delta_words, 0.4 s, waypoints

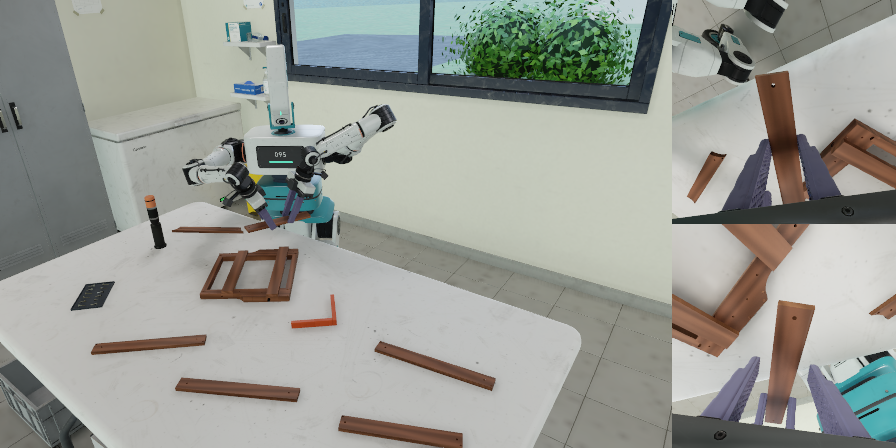R -288 760 1615, 25 88 40, -55 -21 81, 64. L -217 769 1665, -39 92 0, 54 23 -81, 35. Base. Camera 875, -2 44 90, 100 4 0

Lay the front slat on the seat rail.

R left 20 up 70 near 32 tipaway 0 open 2 L right 0 close 15 B500500500
